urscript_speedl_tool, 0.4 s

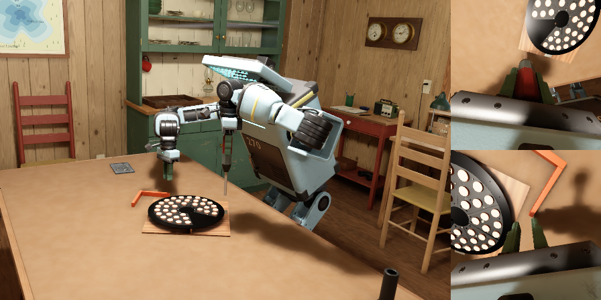R -207 620 1619, 2 100 -9, -62 8 78, 22. L 31 405 1342, 1 100 -1, -6 1 100, 32. Base. Camera 719, 2 29 96, 100 -6 0

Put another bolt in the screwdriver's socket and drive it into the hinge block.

speedl(in_tool([0.073, 0.202, -0.043, -0.12, -0.05, 0.29]), a=5) # right
rq_move(228) # right
speedl(in_tool([0.000, 0.001, -0.001, -0.02, 0.01, 0.01]), a=5) # left
rq_move(255) # left
set_base([0.000, 0.000, 0.000])
